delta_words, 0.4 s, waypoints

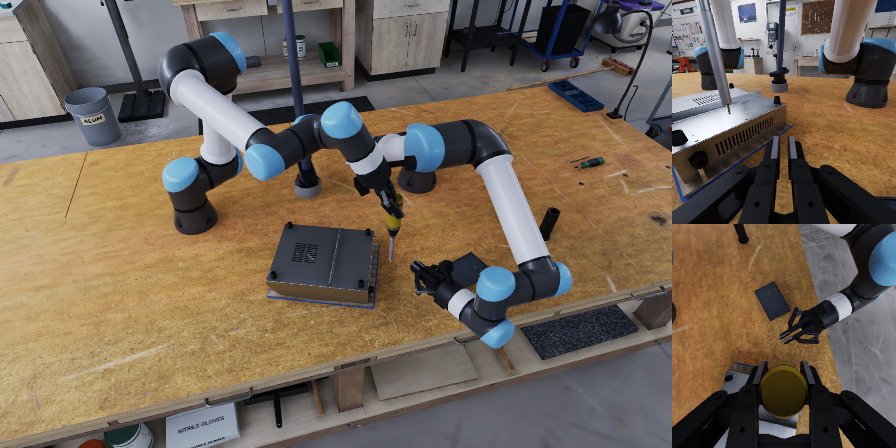R 134 668 768, 48 88 3, 5 0 -100, 36. L 218 900 761, -54 13 83, 84 1 54, 8. Camera 999, -1 69 73, 100 2 0

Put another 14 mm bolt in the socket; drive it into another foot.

R left 66 down 19 near 33 tipaway 0 close 10 L right 30 down 5 away 13 tipnear 13 cw 23 tipright 5 open 1
